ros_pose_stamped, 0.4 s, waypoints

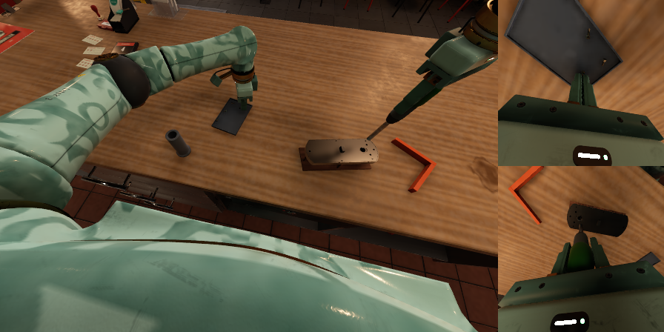R 499 -253 226, 0 0 -100, -63 78 0, 35. L 612 135 15, 0 0 -100, 94 35 1, 2. Base. Camera 171 13 485, 40 9 -91, 23 -97 0
right_pose: {position: {x: 0.4988, y: -0.2535, z: 0.2257}, orientation: {x: -0.335, y: 0.942, z: 0.002, w: 0.003}}
right_gripper: {position: 0.0348}
left_pose: {position: {x: 0.6124, y: 0.1354, z: 0.0150}, orientation: {x: 0.569, y: 0.822, z: 0.003, w: 0.001}}
left_gripper: {position: 0.0015}
base: {forward: 0.0000, left: 0.0000, turn_left: 0.000}

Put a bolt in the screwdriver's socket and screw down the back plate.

right_pose: {position: {x: 0.4987, y: -0.2536, z: 0.2265}, orientation: {x: -0.335, y: 0.942, z: 0.002, w: 0.003}}
right_gripper: {position: 0.0248}
left_pose: {position: {x: 0.6127, y: 0.1364, z: 0.0244}, orientation: {x: 0.569, y: 0.822, z: 0.003, w: 0.001}}
left_gripper: {position: 0.0000}
base: {forward: 0.0000, left: 0.0002, turn_left: 0.000}
